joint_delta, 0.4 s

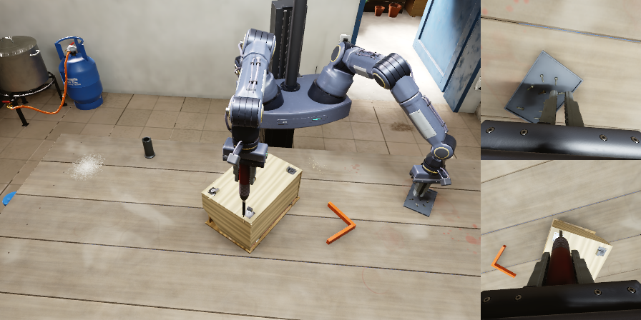R joints -7 53 -39 41 11 87 8, 628 -335 335, -1 0 -100, -43 -90 0, 32. L joints -9 73 -57 75 49 50 120, 548 350 62, 1 -3 -100, -22 -98 3, 11. Torso joints 591. Base. Camera 1309 -476 1033, -73 14 -67, 18 98 1

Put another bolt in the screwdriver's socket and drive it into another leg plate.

R500499500503500498499490 L504522494487500490524504
